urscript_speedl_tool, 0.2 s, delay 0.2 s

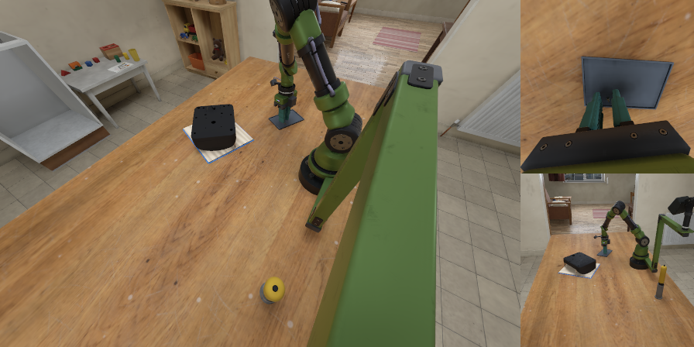R 111 506 687, 3 100 -3, 71 0 70, 20. Camera 537, 0 81 59, 100 0 0

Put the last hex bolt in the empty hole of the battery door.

speedl(in_tool([0.000, 0.000, 0.022, 0.00, 0.00, 0.00]), a=5)
rq_move(226)
